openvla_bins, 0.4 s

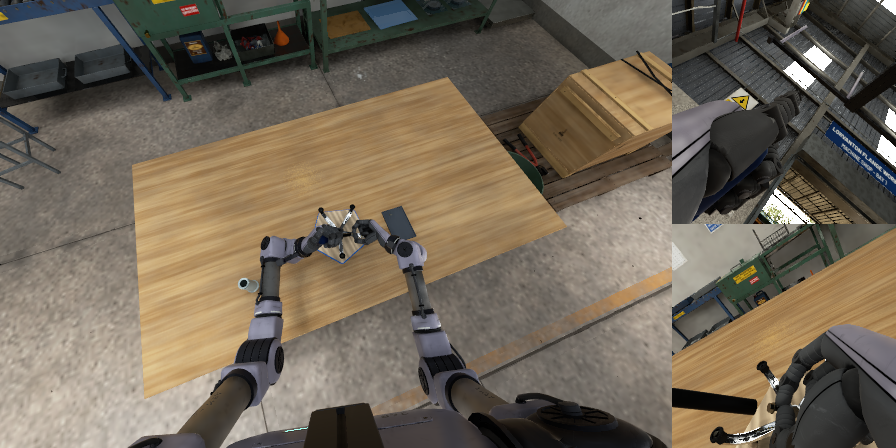R 59 38 815, -90 22 39, -3 -89 45, 0, tips 16 40 108, 21 52 109, 5 44 66, -12 42 59, -27 39 54. L 13 68 600, 79 36 -50, -21 92 34, 0, tips 66 -94 79, 21 -41 73, 5 -39 73, -11 -36 71, -28 -44 73. Base. Camera 890, 0 -36 -93

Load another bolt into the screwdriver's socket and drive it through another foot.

124 129 127 109 128 88 0 128 128 128 128 128 128 128 128 128 128 128 128 128 128 128 128 128 128 128 128 128 0 128 128 128 128 128 128 128 128 128 128 128 128 128 128 128 128 128 128
